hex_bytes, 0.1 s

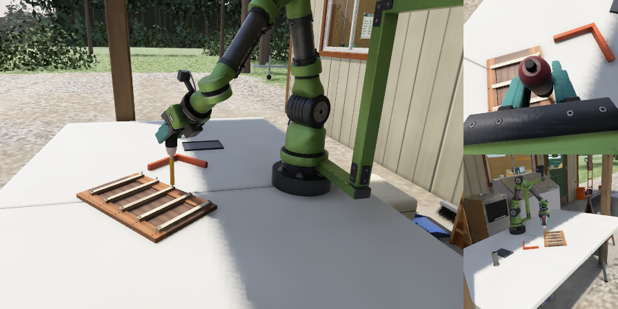R -155 224 785, -57 62 55, 69 0 72, 34. Camera 382, 1 33 94, 100 -2 0

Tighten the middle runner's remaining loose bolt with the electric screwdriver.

800800800800800800BC1
